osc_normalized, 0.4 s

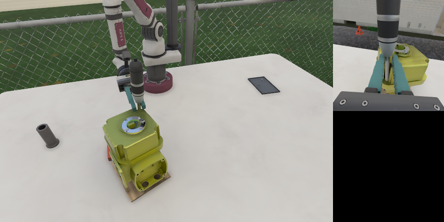R 417 -123 206, 98 13 -15, 13 -99 0, 17. Camera 866 -125 561, -74 15 -65, 22 97 -4

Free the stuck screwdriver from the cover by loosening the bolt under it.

[0.002, -0.001, -0.002, 0.001, 0.004, -0.002, 0.94]
